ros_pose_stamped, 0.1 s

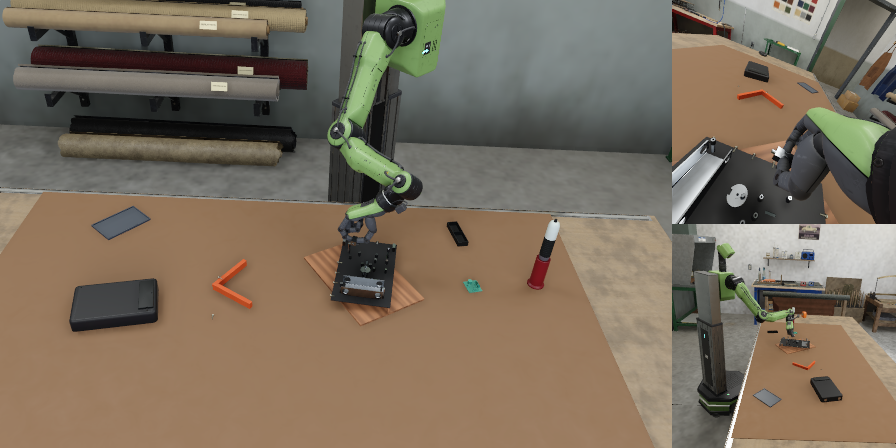R 357 -571 864, 4 -26 -97, -83 -54 11, 2, tips 18 35 106, 18 58 108, 6 45 62, -11 43 56. Base. Camera 1240 -1613 1953, -54 59 -60, 71 70 4
pose: {position: {x: 0.3570, y: -0.5708, z: 0.8636}, orientation: {x: 0.874, y: -0.467, z: 0.080, w: 0.104}}
gripper: {position: 0.0018}
thumb: {thumb_x: 0.0181, thumb_y: 0.0347, thumb_z: 0.1063}
index: {index_x: 0.0183, index_y: 0.0580, index_z: 0.1080}
middle: {middle_x: 0.0065, middle_y: 0.0451, middle_z: 0.0624}
ring: {ring_x: -0.0107, ring_y: 0.0430, ring_z: 0.0557}
base: {forward: 0.0000, left: 0.0000, turn_left: 0.000}

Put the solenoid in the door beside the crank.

pose: {position: {x: 0.3720, y: -0.5579, z: 0.8660}, orientation: {x: 0.884, y: -0.452, z: 0.086, w: 0.087}}
gripper: {position: 0.0000}
thumb: {thumb_x: 0.0183, thumb_y: 0.0418, thumb_z: 0.1032}
index: {index_x: 0.0197, index_y: 0.0501, index_z: 0.1032}
ring: {ring_x: -0.0102, ring_y: 0.0427, ring_z: 0.0560}
